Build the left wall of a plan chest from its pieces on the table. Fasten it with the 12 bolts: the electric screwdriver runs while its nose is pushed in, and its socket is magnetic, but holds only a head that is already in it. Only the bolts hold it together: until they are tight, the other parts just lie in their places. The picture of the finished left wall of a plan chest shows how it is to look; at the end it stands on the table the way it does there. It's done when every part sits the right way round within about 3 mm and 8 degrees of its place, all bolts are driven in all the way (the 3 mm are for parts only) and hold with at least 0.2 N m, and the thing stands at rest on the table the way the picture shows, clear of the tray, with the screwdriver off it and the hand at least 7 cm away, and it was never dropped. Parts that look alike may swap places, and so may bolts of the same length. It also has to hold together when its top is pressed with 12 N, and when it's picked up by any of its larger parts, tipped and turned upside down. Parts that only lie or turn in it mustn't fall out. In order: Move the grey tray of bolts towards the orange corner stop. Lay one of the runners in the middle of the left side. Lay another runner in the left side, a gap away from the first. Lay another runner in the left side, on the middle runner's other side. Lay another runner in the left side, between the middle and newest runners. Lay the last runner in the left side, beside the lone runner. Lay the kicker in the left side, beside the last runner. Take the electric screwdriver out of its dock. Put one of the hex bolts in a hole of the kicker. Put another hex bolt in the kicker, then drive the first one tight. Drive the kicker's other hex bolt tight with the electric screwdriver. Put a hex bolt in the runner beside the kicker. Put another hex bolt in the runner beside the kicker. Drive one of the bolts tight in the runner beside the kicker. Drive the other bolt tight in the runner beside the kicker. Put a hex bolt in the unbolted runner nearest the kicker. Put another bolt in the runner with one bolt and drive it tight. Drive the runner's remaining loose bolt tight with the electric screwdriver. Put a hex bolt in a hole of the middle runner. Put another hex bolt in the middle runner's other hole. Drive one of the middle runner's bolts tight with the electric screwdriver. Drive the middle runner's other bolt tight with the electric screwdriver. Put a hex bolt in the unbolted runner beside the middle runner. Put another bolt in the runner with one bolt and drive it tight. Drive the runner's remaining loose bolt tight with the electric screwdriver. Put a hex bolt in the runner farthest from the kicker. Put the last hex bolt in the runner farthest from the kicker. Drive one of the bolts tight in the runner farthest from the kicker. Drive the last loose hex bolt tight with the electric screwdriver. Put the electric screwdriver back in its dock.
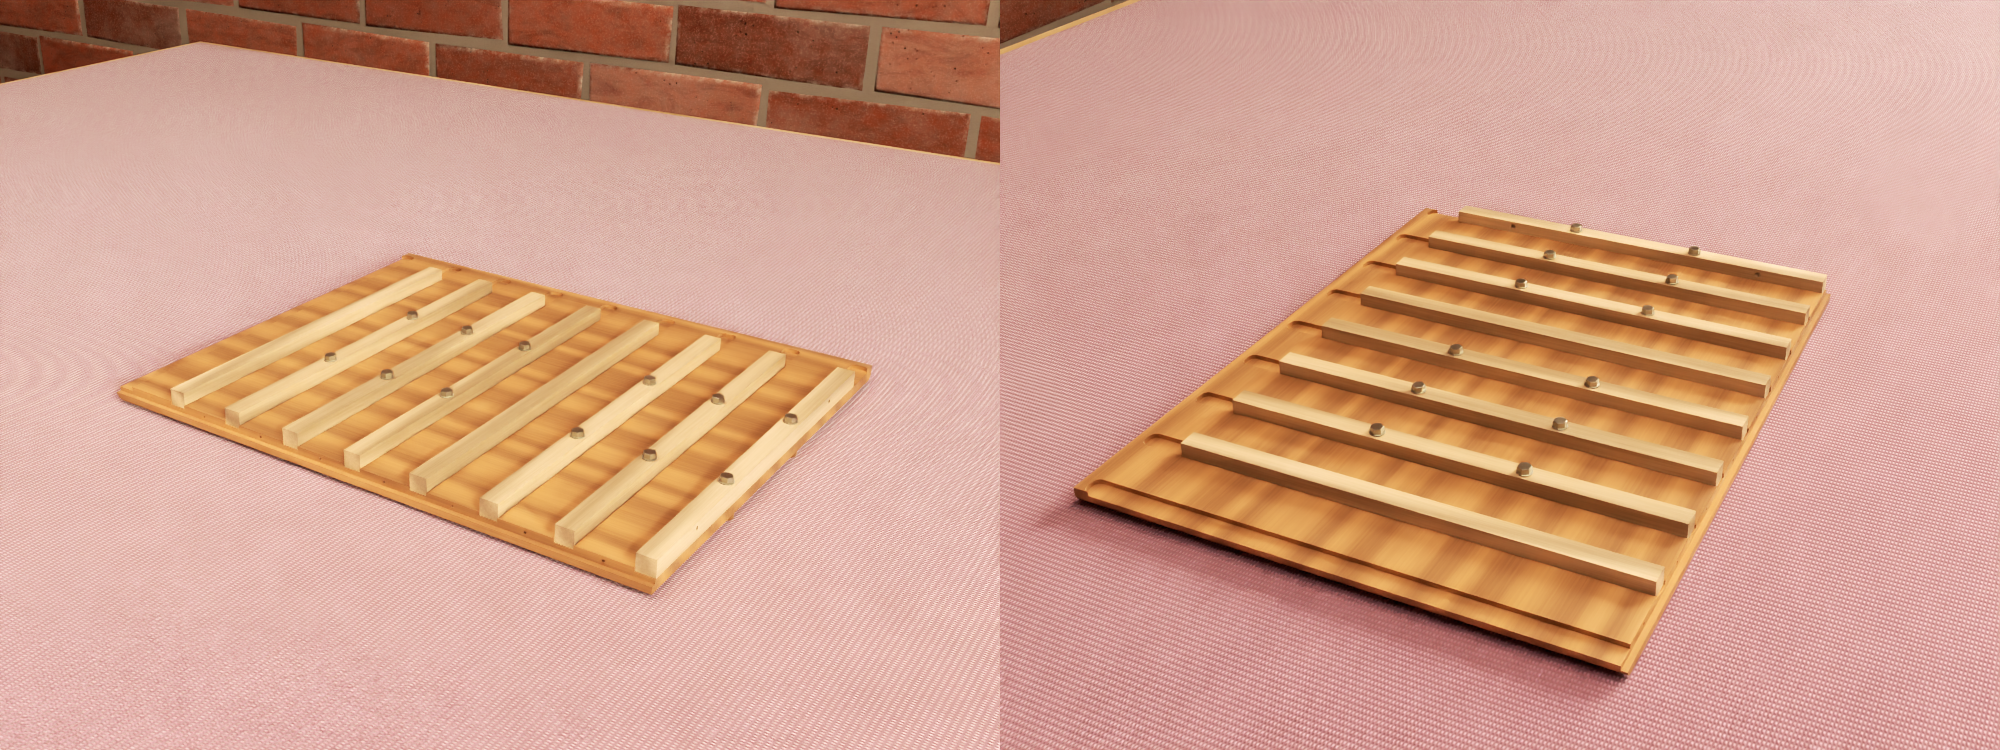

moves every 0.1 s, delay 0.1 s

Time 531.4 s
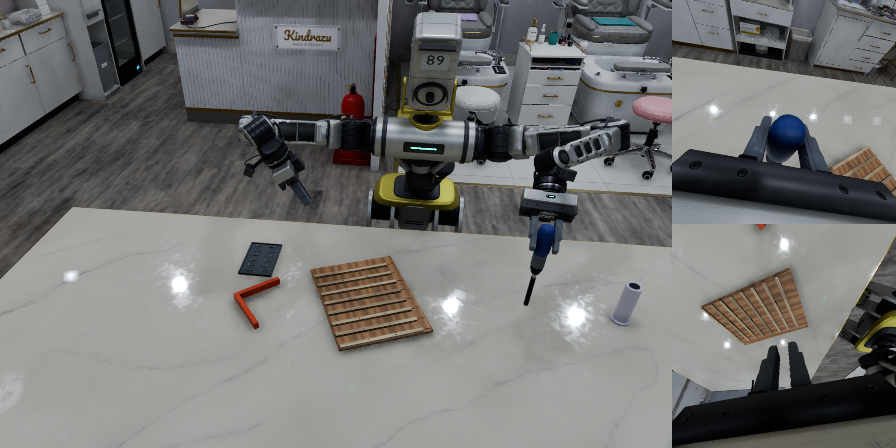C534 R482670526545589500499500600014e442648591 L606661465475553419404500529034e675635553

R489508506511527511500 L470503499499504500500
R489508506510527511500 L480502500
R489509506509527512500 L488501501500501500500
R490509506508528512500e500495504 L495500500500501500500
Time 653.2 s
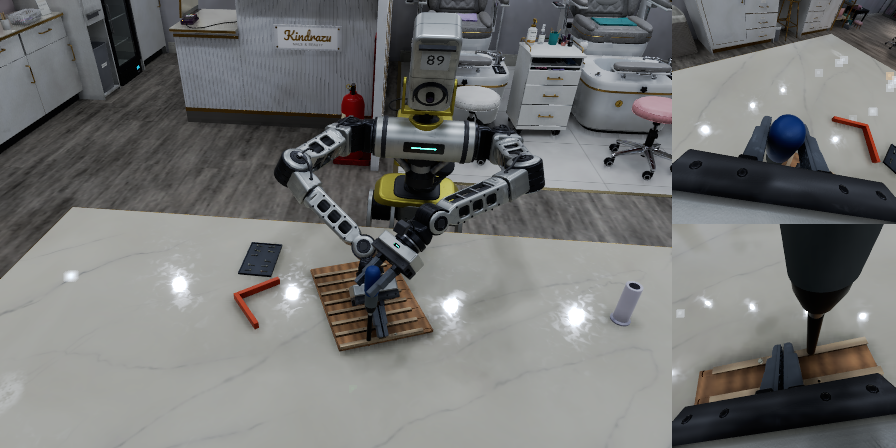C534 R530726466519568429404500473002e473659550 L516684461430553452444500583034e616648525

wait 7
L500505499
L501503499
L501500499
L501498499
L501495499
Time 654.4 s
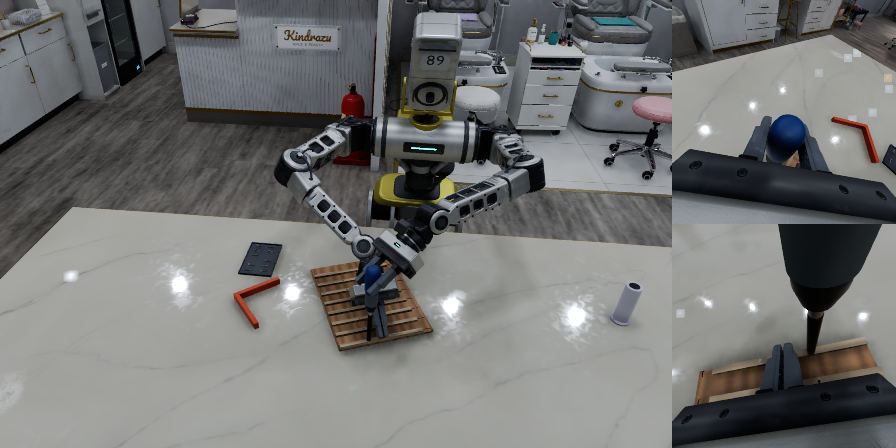C534 R530726465520568429404500473002e473659550 L516684461430553452444500583034e616648525

L501490499
L501486499499500499500
R500503501 L501486500
R500500500 L501489499
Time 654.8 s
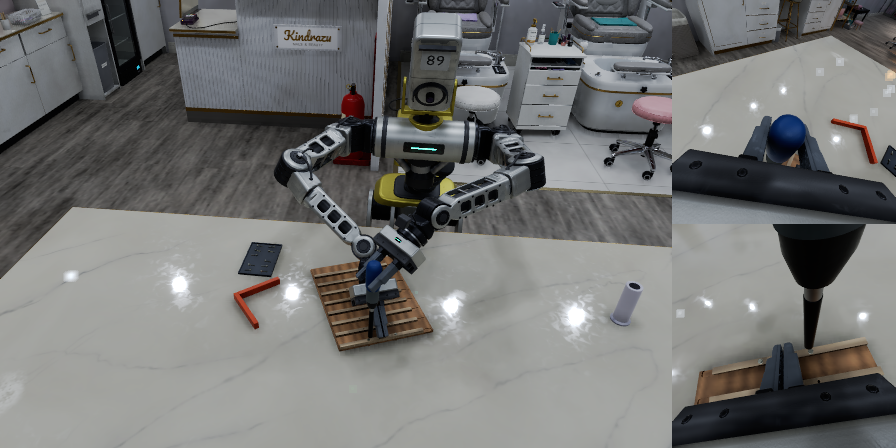C534 R530726465519568429404500473002e473658550 L517679461430553452444501583034e616646525

R499492501501501499500 L503485496
R498483502502503498500 L507481493
R495475504503507496500 L513479492
R490472506504511493500 L519482492
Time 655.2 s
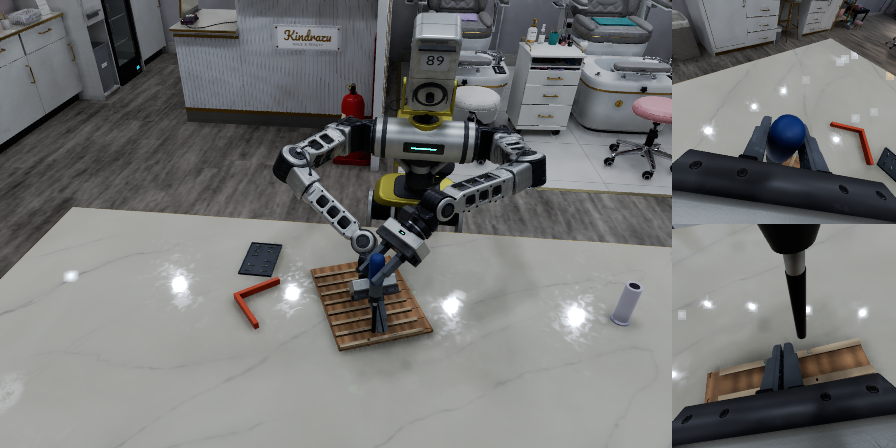C534 R529720466518569430402504479002e471654551 L520672458430553452444501583034e618645526

R484470509505516490500e488481511 L524489493
R479469511507521488512 L525497497
R477468512508524486500 L523504502
R476470513507526485500 L520508506
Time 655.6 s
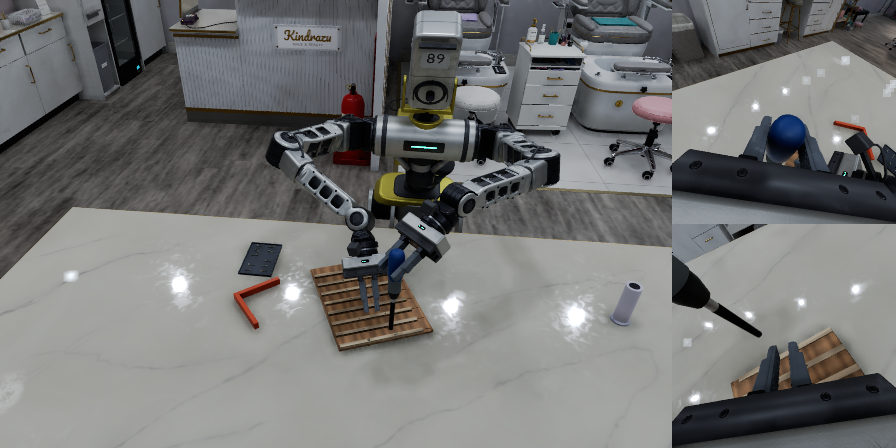C534 R522708470511573432402519504014e467648555 L529670457430553452444501583034e624643526

R476471514506526485500 L514507507
R475472515506527486500 L508505506
R475474515506527487500 L503503503
R477475514505527487500 L501500500501500500500
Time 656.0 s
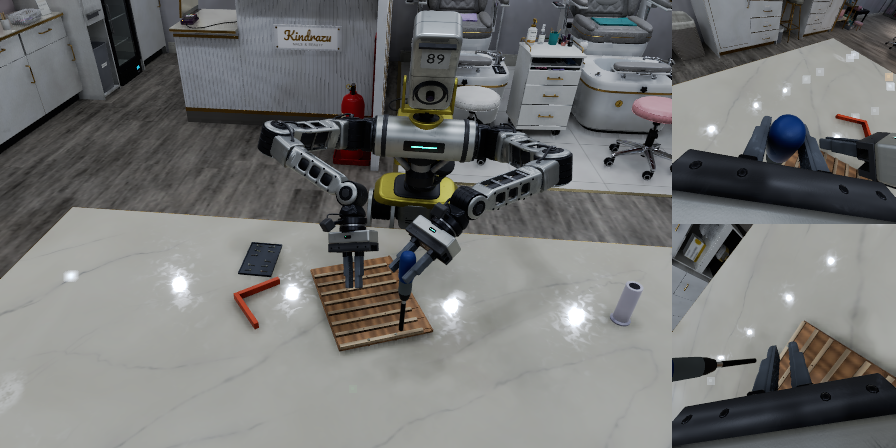C534 R509694477500578438422539549014e460642564 L534673459430553452444501583034e632644526

R478477514504528487500e495489512
R477478513503528487500 L500500501
R477480514502528488500
R477481516501529489500
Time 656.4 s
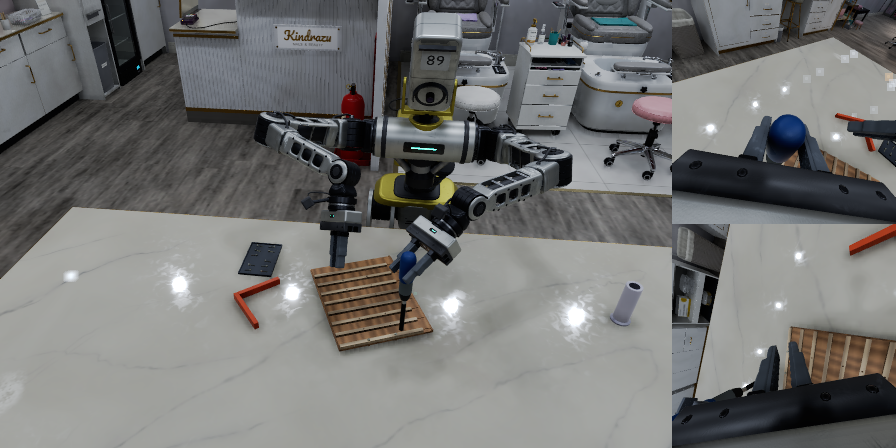C534 R499684483490582443458548577014e457638569 L534673459430553452444500583034e632644526

R478483516500529489500 L500499500
R478485515500529489500
R478488516499529490500e496493510
R478490517499529491500
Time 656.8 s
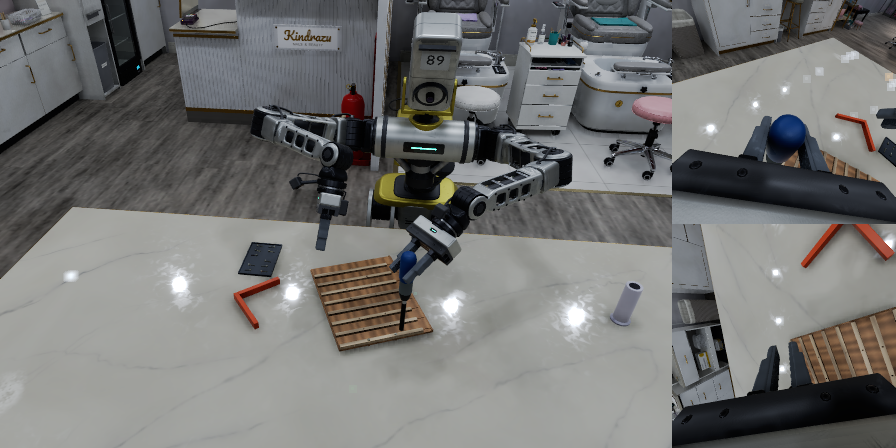C534 R489678490480584450503552585014e455636574 L534673459430553452444500583034e632644526

R478491517498529491500
R479493517497530491500
R479497517496530492500
R479499517495530493500
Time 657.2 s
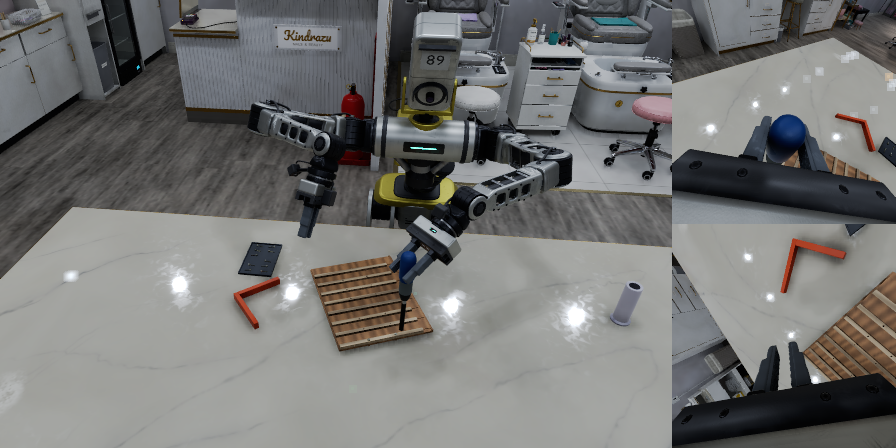C534 R480675498471585457547552572014e452635578 L534673459430553452444500583034e632644526

R480502519495530494500
R481504521494530494500e494500511
R481506521493530494500
R481508521493530495500
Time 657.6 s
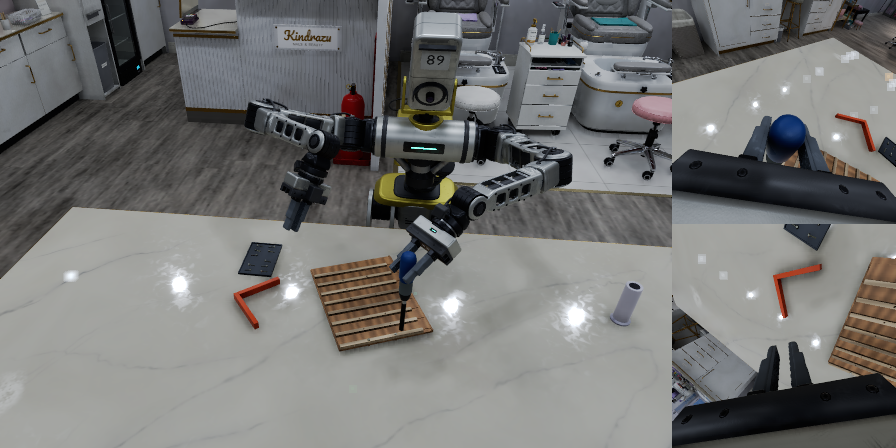C534 R471676507461585465577551538014e449636583 L534673459430553452444500583034e632644526

R481511521493529496500
R481513522492529496500
R481514522491530497500
R482516521490530498500
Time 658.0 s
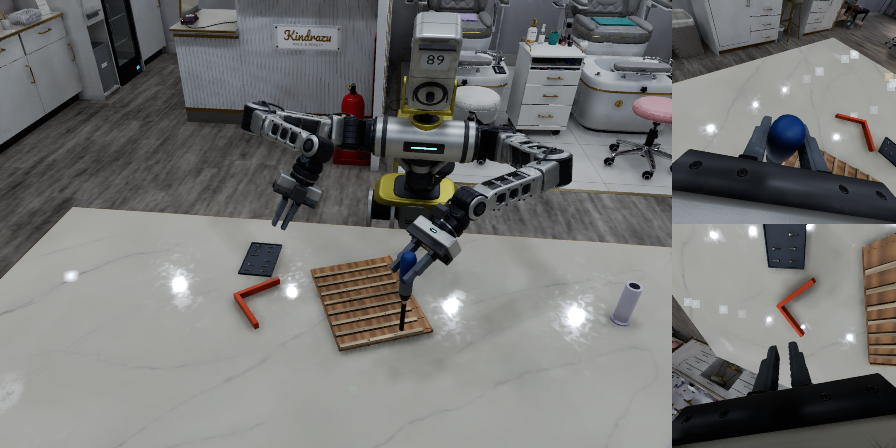C534 R463682516452584474587548494014e445640588 L534673459430553452444500583034e632644526

R483518521489529498500
R484521523489529499500e494509512
R485522523489529500500 Le500498501
R485522521488529500500
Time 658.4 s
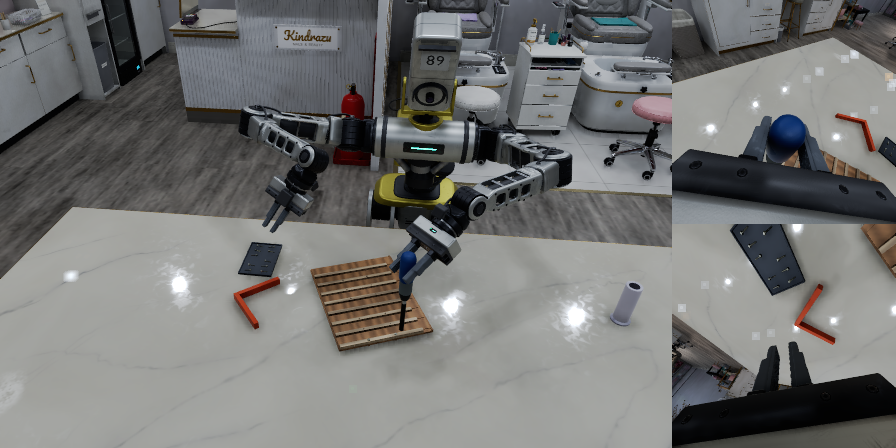C534 R456690526444581483575542449014e443645592 L534673459430553452444500583034e632644526

R485524523487528501500
R485526524486528502500
R485528523486528502500
R485530523486527503500
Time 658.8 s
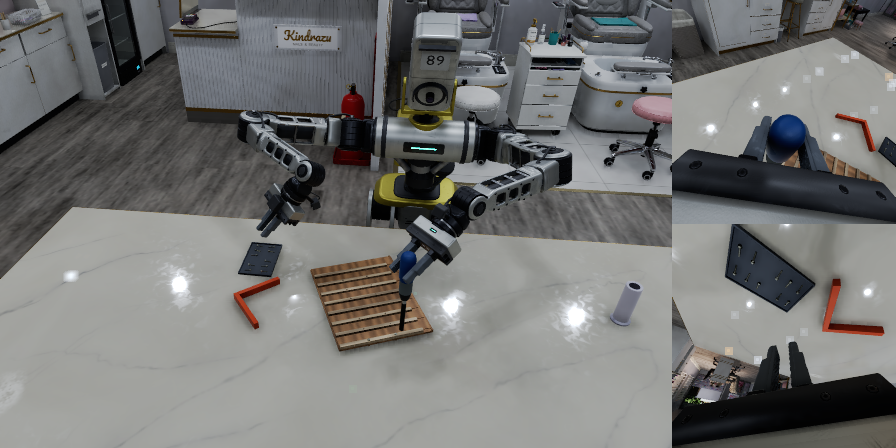C534 R449702535437577492545528415014e440651597 L534673459430553452444500583034e632644526

R485531524485527504500
R485529523485526504500
R486528520487522504500
R488527516489519503500
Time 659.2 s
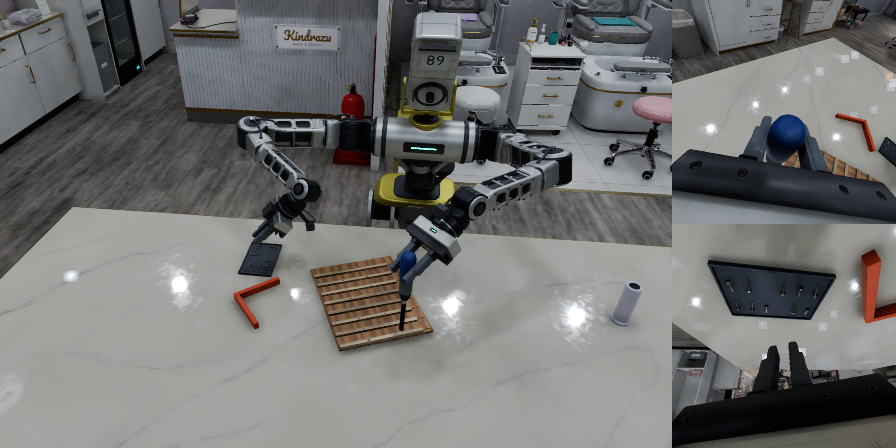C534 R442715545431572501509510401014e438658601 L534673459430553452444500583034e632644526

R492524512491514503500
R496521509494509502500
R499517505497505501500e501500496
R500513502
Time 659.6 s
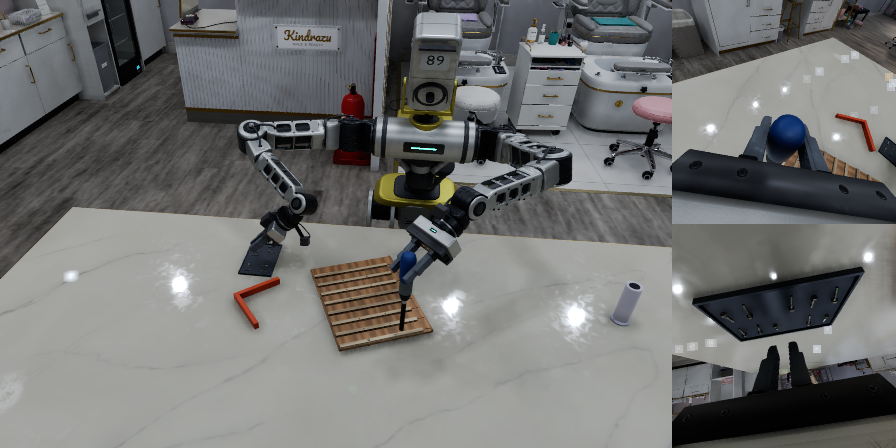C534 R440725549429570505493500400014e438660601 L534673459430553452444500583034e632644526

R501507501
R501504502
hold
hold
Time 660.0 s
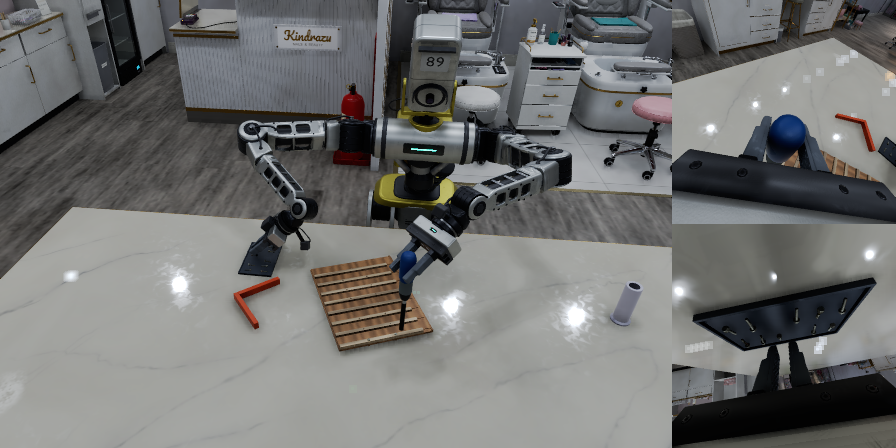C534 R440727550429570505493500400014e439660600 L534673459430553452444500583034e632644527

hold
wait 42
R500502501500502500500
R501505502500505500500
R502507501500505499500
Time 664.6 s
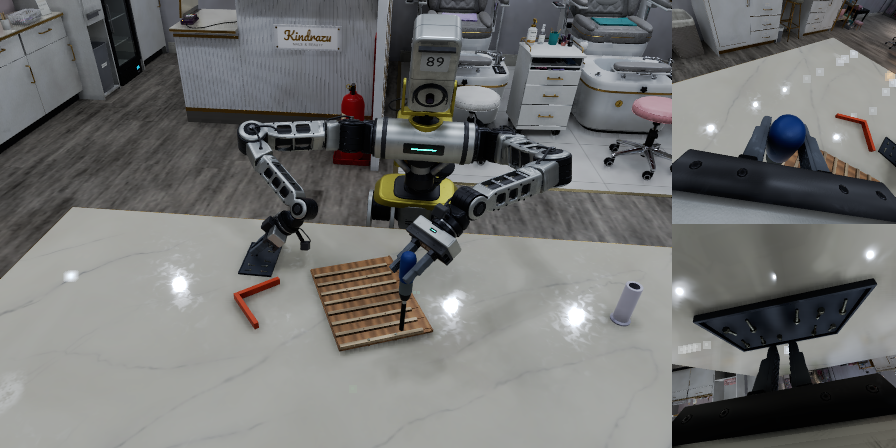C534 R440727550429570506491500400014e439660598 L534673459430553452444500583034e632644526

R502506501
R501505501
R500504500e500506501
Le501501500
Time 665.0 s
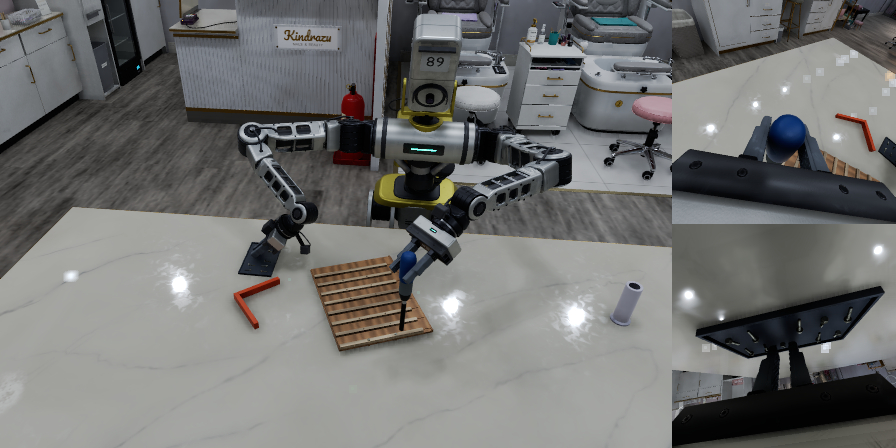C534 R441730550430571509488500401014e439661597 L534673459430553452444500583034e632645527

R499502500500500500485e500503501
Le501497500
R500502501e499504502
hold
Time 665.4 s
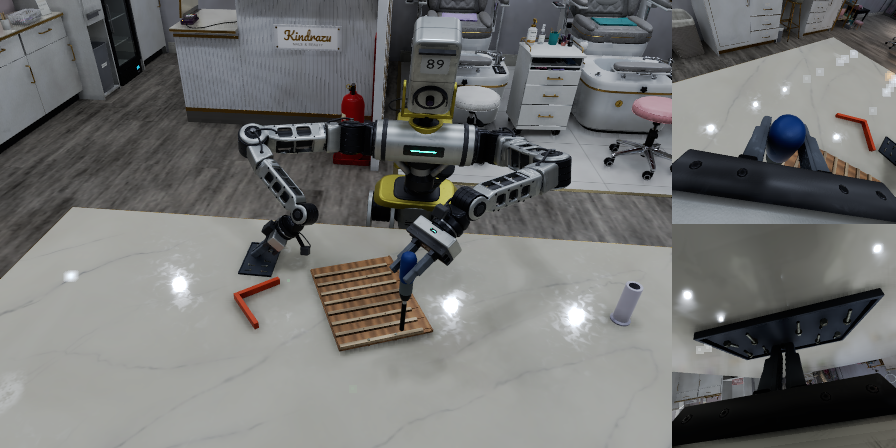C534 R441730550430571509488500401006e439661597 L534672459430553452444500583034e632645526

hold
R500500501
R499498501
R500492500
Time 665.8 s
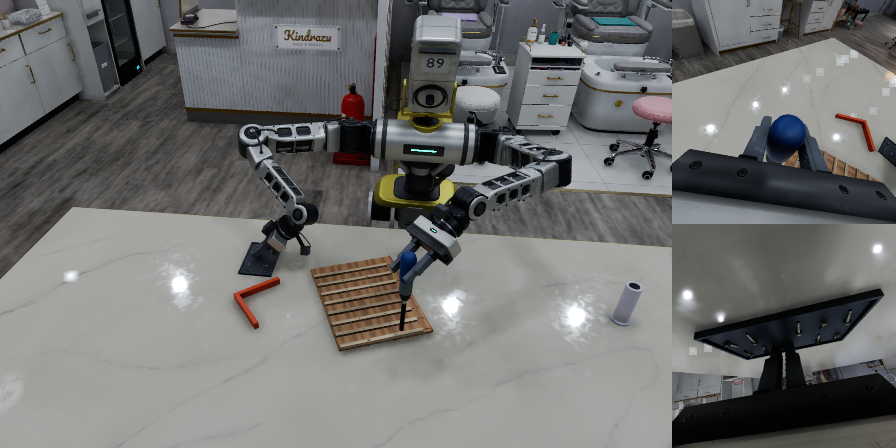C534 R441730550430571509488500401006e439662598 L534673459430553452444500583034e632645526

R503485498499500499500
R509483494498500497500
R516483489497501494500
R525487484495502491500
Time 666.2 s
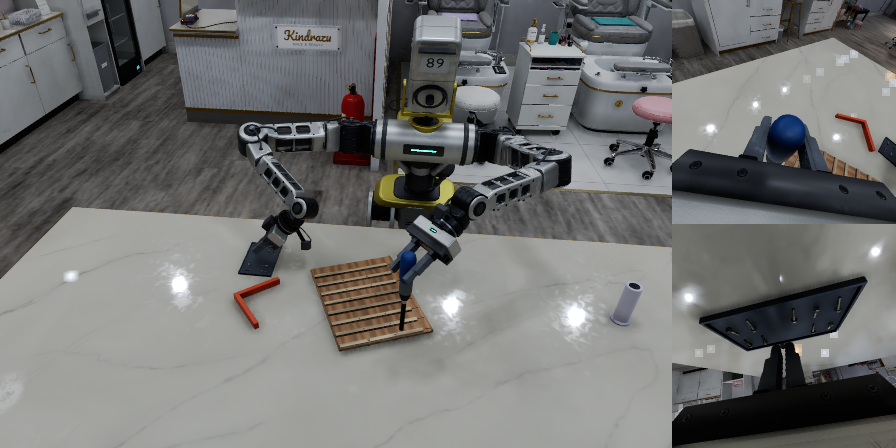C534 R442725549431572508488499401006e439661599 L534673459430553452444500583034e632645526

R532492480493502488500
R537496475491502486500
R540499472491503485500
R542500470491503483500e507493478
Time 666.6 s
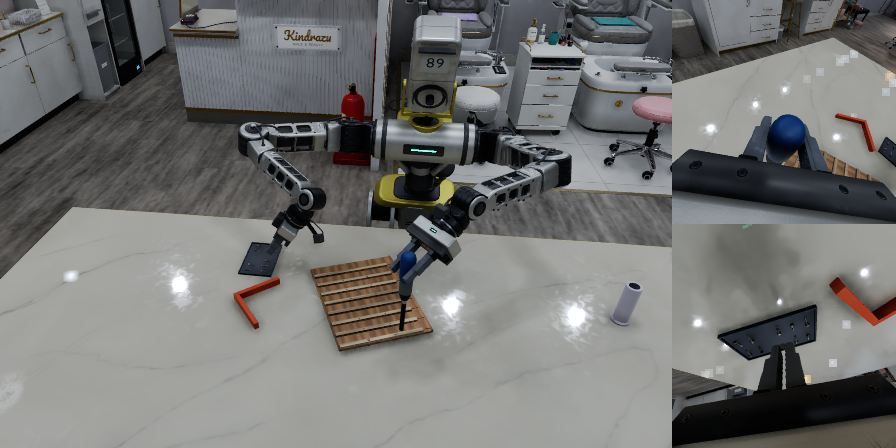C534 R458721539447585501483490402006e441658590 L534673459430553452444500583034e632645526

R542501469491503483500
R542502470491504483500
R541504471492504482500
R541501470493504482500e509500483
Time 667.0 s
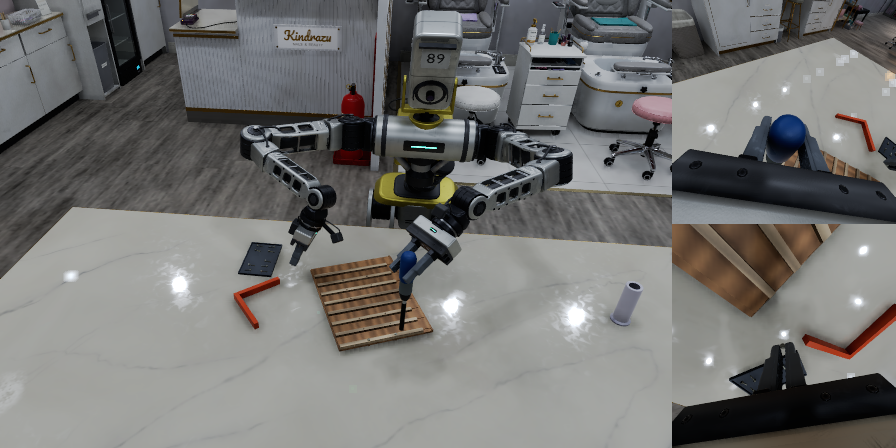C534 R476721526470595492474483405006e445657581 L534673459430553452444500583034e632644526

R541498469493504482500
R541497468493504483500
R541498468494504482500
R541499467494504482500
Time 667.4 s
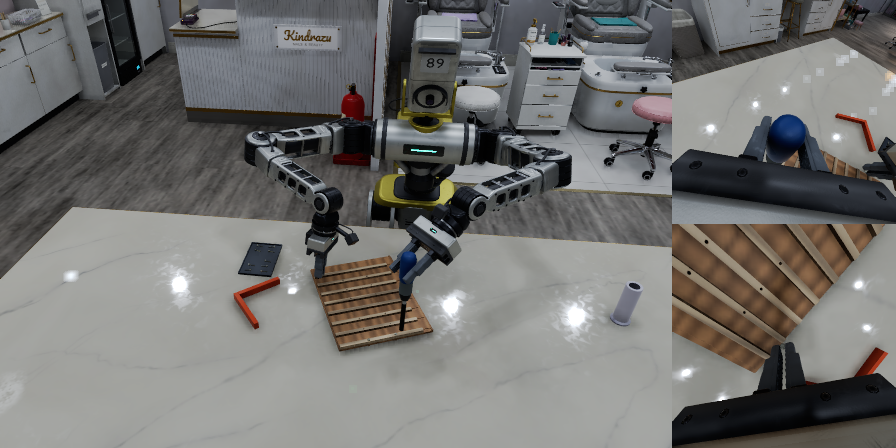C534 R495721512495598483464483408006e450658573 L534672459430553452444500583034e632645526

R540498467494504482500
R540499467495504482500e513507482
R539499467496504481500
R538499467496504481500
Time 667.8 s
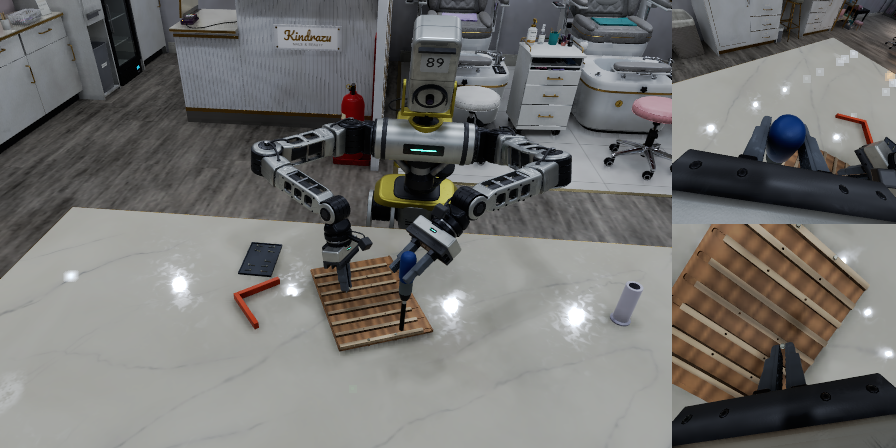C534 R513720498521595476454488412006e456661565 L534673459430553452444500583034e632645526

R537498469496503482500
R533500471497503484500
R528503473497503485500
R522506479498502488500
